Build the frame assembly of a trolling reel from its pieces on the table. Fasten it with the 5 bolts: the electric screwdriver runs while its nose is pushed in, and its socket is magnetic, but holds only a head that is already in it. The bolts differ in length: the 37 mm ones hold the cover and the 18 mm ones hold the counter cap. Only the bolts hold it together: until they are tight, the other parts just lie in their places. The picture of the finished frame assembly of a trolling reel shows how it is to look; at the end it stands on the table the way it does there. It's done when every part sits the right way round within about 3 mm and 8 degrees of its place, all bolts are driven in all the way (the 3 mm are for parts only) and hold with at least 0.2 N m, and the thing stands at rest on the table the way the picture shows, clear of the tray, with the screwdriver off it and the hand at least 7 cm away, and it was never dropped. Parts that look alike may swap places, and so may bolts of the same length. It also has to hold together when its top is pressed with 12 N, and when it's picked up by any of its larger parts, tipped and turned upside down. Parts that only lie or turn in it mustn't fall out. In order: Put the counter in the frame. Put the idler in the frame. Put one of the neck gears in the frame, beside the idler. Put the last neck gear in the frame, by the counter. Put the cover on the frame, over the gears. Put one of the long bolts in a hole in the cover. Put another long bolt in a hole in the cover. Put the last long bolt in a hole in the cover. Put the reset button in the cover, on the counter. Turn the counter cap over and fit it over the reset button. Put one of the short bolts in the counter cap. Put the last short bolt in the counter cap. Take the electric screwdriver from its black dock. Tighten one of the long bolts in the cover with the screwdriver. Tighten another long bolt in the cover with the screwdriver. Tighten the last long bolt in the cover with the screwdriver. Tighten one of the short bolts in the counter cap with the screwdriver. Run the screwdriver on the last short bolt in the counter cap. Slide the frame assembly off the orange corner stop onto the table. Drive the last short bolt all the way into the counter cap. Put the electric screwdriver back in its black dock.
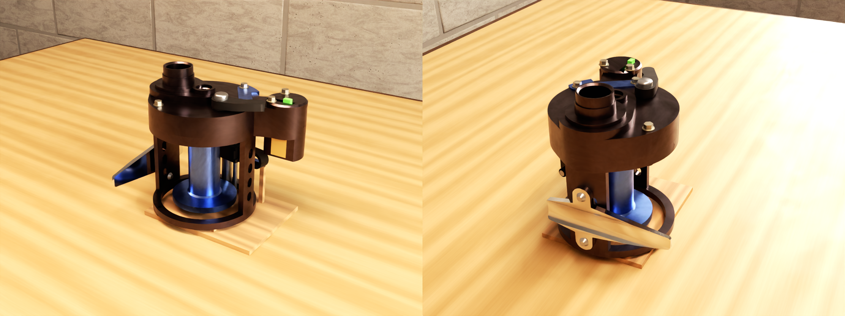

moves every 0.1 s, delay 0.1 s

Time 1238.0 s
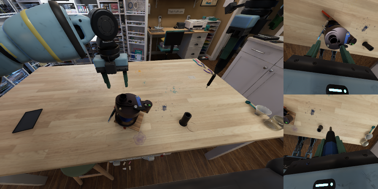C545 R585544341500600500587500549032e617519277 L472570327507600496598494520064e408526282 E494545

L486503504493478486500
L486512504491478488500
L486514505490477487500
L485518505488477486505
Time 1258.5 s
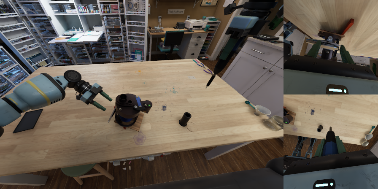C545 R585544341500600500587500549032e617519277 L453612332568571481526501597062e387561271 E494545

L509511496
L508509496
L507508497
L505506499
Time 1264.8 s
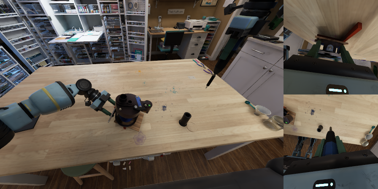C545 R585544341500600500587500549032e617519277 L461621330567572481526501597062e390566272 E494545

L502502499
L502502500
hold
L501501500
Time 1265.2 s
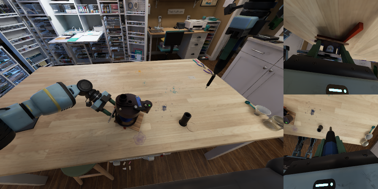C545 R585544341500600500587500549032e617519277 L462622330567572481526501597062e391567272 E494545

hold
hold
hold
hold
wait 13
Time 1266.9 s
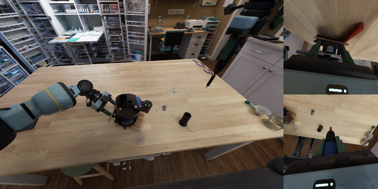C545 R585544341500600500587500549032e617519277 L462622330567572481526501597062e391567272 E494545

hold
hold
hold
hold
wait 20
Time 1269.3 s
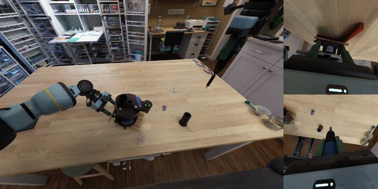C545 R585544341500600500587500549032e617519277 L462622330567572481526501597062e391567272 E494545

hold
hold
hold
hold
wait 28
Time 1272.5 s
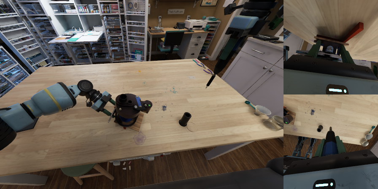C545 R585544341500600500587500549032e617519277 L462622330567572481526501597062e391567272 E494545

hold
hold
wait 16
L500500500501500500492
L500500499
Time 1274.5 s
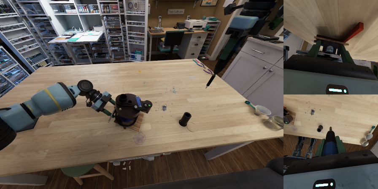C545 R585544341500600500587500549032e617519277 L462622330567572482526500597055e391567272 E494545

hold
L500501499
L500501499500500500496
hold
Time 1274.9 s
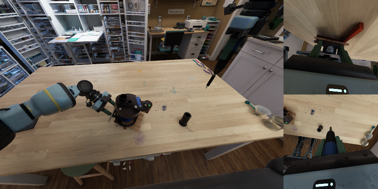C545 R585544341500600500587500549032e617519277 L462622329567572482526500597050e390567272 E494545

hold
L500500500500500500496
hold
L500500500500500500460
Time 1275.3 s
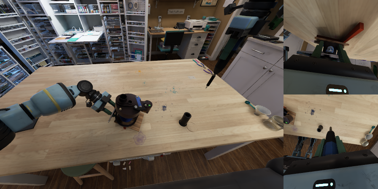C545 R585544341500600500587500549032e617519277 L462622329567572482526500597046e390567272 E494545

L500500500500500500460
L500500500500500500490
L500500500500500500490
L500500500500500500490
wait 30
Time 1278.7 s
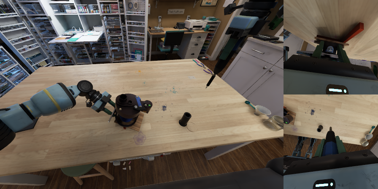C545 R585544341500600500587500549032e617519277 L462622329567572482526500597044e390567272 E494545

hold
hold
hold
hold
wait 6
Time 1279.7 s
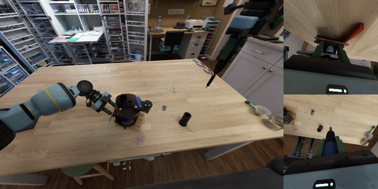C545 R585544341500600500587500549032e617519277 L462622329567572482526500597044e390567272 E494545

hold
hold
hold
hold
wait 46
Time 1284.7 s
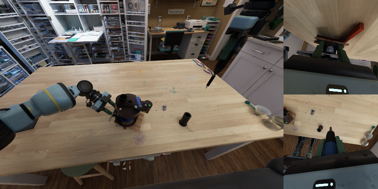C545 R585544341500600500587500549032e617519277 L462622329567572482526500597044e390567272 E494545

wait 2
L500499500
L500499499500500501500e501494502
L501498499
L501497499500500501500
L501497499500500501500
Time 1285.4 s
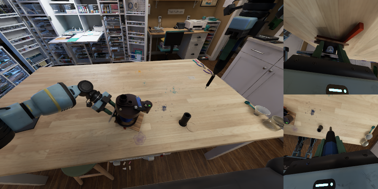C545 R584545341500600500587500549032e617519277 L462623329566573482526500597044e390566272 E494545

L501496499500500501500
L502495499
L502495499500501501500
L502495499
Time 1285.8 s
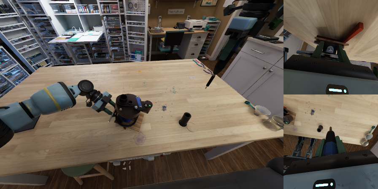C545 R585545341500600500587500549032e617519277 L462623329564575483526500597044e390565273 E494545

L502495498
L502494499
L502494499500500500500
hold
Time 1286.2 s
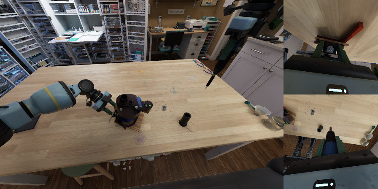C545 R585545341500600500587500549032e617519277 L462622329563576483526500597044e390564273 E494545

hold
hold
hold
hold
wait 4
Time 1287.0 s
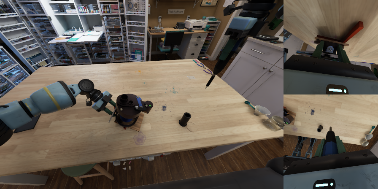C545 R584545341500600500587500549032e617519277 L462622329563576483526500597044e390564273 E494545

hold
hold
hold
hold
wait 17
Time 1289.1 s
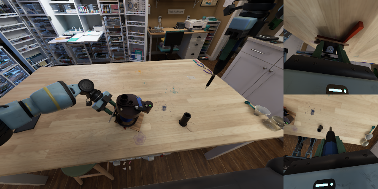C545 R584545341500600500587500549032e617519277 L462622329563576483526500597044e390564273 E494545

hold
hold
hold
hold
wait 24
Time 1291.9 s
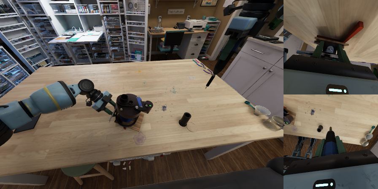C545 R584545341500600500587500549032e617519277 L462622329563576483526500597044e390564273 E494545

hold
hold
hold
hold
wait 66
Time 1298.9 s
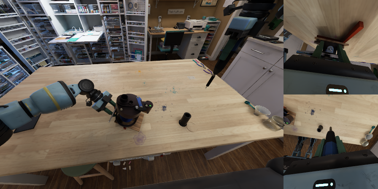C545 R584545341500600500587500549032e617519277 L462622329563576483526500597044e390564273 E494545

hold
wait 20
L500492500
hold
L499494500
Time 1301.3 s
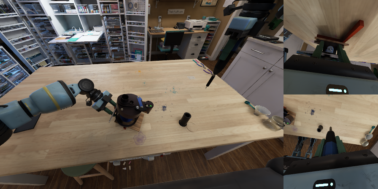C545 R584545341500600500587500549032e617519277 L463621329563576483526501597044e390563273 E494545

hold
hold
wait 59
L499496500
L500494500500500498500
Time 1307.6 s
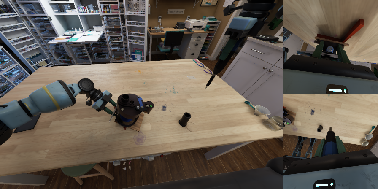C545 R584545341500600500587500549032e617519277 L463621329563576483526501597044e390563273 E494545

L501494500
L501496500
L502497499
L504497499
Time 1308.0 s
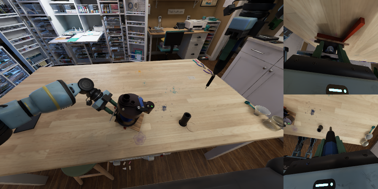C545 R584545341500600500587500549032e617519277 L463620329563575483526500597044e390563273 E494545

L506497498
L507498498
L508499497
L510500497
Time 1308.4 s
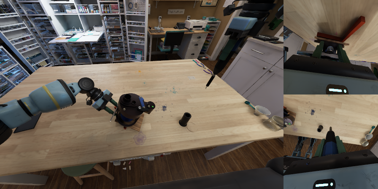C545 R585545341500600500587500549032e617519277 L464619329563576483526500597044e390563273 E494545

L499495500500500500500
hold
hold
hold
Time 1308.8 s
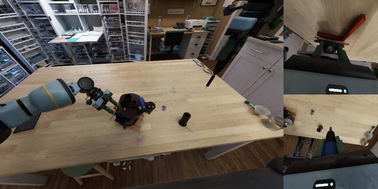C545 R584545341500600500587500549032e617519277 L464618329563576483526500597044e390563273 E494545

hold
hold
hold
hold
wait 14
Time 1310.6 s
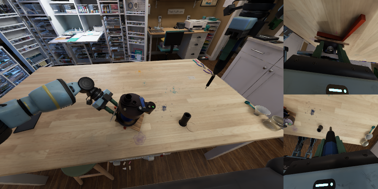C545 R584545341500600500587500549032e617519277 L464618329563576483526500597044e390563273 E494545

hold
hold
hold
hold
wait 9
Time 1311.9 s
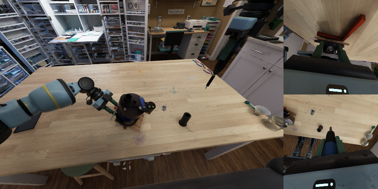C545 R584545341500600500587500549032e617519277 L464618329563576483526500597044e390563273 E494545

hold
hold
hold
hold
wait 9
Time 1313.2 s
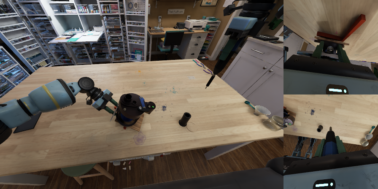C545 R584545341500600500587500549032e617519277 L464618329563576483526500597044e390563273 E494545

hold
hold
hold
hold
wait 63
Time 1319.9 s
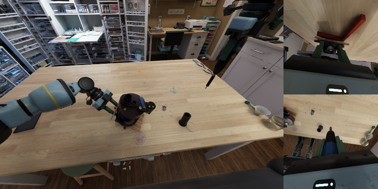C545 R584545341500600500587500549032e617519277 L464618329563576483526500597044e390563273 E494545

hold
hold
hold
hold
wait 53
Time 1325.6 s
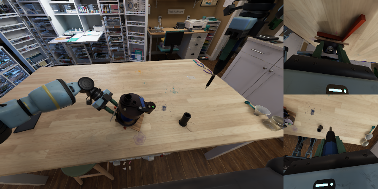C545 R584545341500600500587500549032e617519277 L464618329563576483526500597044e390563273 E494545

hold
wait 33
L497498500
hold
L496499500
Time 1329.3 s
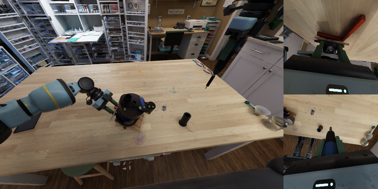C545 R584545341500600500587500549032e617519277 L464619329563576483526500597044e390563273 E494545

L496500500
L496500501
L496500500
L496500500
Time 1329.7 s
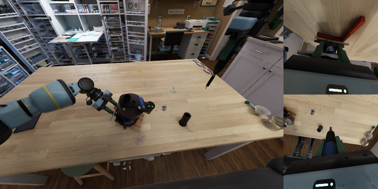C545 R584545341500600500587500549032e617519277 L464619329563575483526500597044e390563273 E494545

L496500500
L496500500
hold
L497499500
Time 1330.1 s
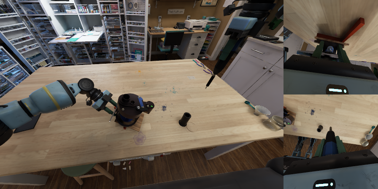C545 R584545341500600500587500549032e617519277 L463620329563576483526500597044e390564273 E494545

hold
hold
hold
hold
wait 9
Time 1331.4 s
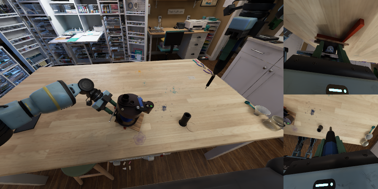C545 R584545341500600500587500549032e617519277 L463621329563576483526500597044e390564273 E494545

hold
hold
hold
hold
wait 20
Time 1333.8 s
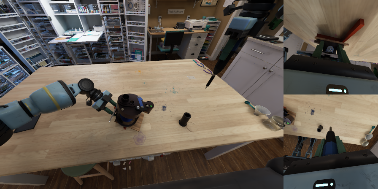C545 R584545341500600500587500549032e617519277 L463621329563576483526500597044e390564273 E494545

hold
hold
hold
hold
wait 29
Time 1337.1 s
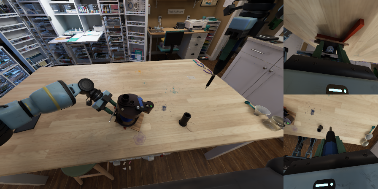C545 R584545341500600500587500549032e617519277 L463621329563576483526500597044e390564273 E494545

hold
hold
hold
hold
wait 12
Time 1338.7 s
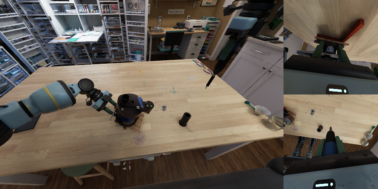C545 R584545341500600500587500549032e617519277 L463621329563576483526500597044e390564273 E494545

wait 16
L498498500
L498499500500500499500
L499500500
L499501500500500499500
